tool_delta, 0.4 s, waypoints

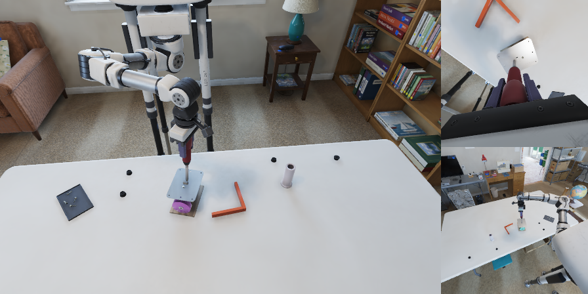R -119 585 608, -9 99 5, -42 1 -91, 37. Base. Camera 851, -1 69 73, 100 1 0

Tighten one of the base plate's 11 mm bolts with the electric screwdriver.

R500500501500500500464 B500500500
